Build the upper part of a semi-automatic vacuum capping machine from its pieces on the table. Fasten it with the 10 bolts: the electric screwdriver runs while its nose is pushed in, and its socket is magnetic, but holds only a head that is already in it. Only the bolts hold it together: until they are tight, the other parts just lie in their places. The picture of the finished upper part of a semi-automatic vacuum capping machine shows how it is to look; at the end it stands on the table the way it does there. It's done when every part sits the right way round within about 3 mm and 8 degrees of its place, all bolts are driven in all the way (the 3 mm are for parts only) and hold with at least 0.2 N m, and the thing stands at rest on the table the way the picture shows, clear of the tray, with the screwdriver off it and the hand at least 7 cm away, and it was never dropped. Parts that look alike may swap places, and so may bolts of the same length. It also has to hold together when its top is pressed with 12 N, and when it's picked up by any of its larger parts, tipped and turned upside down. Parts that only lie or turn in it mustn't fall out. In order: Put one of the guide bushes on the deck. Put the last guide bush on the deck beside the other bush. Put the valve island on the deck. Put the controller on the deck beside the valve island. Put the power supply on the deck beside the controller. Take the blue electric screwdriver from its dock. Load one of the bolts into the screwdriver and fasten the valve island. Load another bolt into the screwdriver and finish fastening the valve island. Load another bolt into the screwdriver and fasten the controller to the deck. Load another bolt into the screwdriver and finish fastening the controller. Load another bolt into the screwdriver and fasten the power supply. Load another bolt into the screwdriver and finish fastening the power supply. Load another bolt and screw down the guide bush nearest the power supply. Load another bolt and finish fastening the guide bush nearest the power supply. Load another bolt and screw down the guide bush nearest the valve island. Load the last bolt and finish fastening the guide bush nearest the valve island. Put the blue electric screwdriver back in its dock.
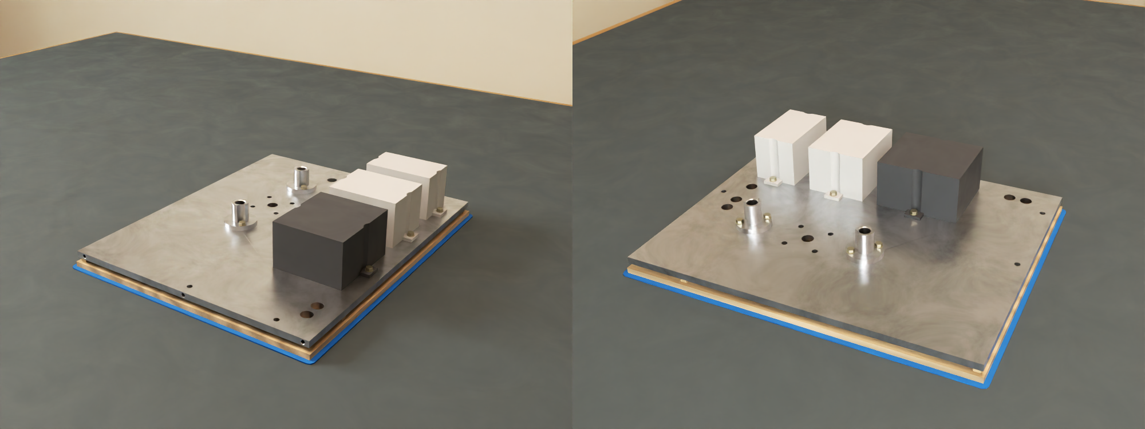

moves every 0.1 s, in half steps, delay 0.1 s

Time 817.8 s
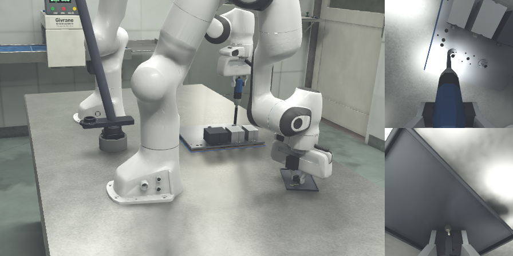C519 R586647560500600500566500425007e532502539 L549600676499600494419496441030e449491703

hold
R500500500500500500506
hold
R500500500500500500506
hold
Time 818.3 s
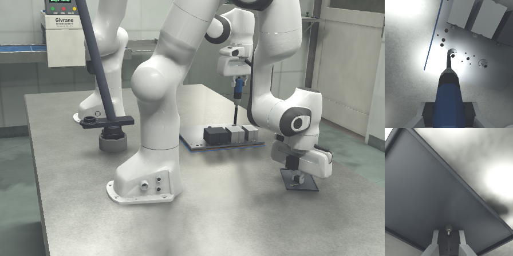C519 R586647560500600500566500425002e532502539 L549600676499600494419496441030e449491703

hold
hold
hold
hold
hold
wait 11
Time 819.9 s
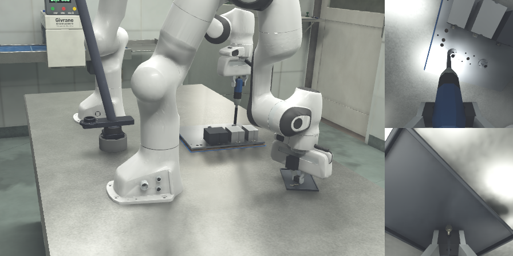C519 R586647560500600500566500425002e532502539 L549600676499600494419496441030e449491703

hold
hold
hold
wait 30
R500500500500500500490
R500498500
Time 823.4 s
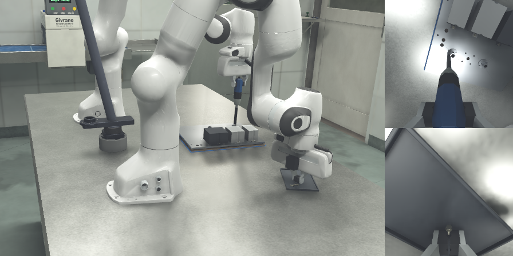C519 R586647560500600500566500425002e532502539 L549600676499600494419496441030e449491703

R500492500
R498480499500502500500
R497472503501508502500
R495468511502522507500
R491472518503540511500
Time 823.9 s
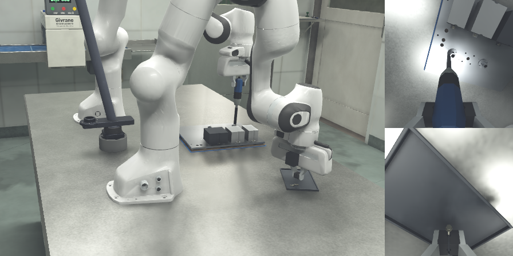C519 R586644561500600500564500423002e528499538 L549600676499600494419496441030e449491703

R485480525502560515500
R479486529501572519500
R480488534500574521500 L499508502
R480490534497574524500
R481490532495574526500
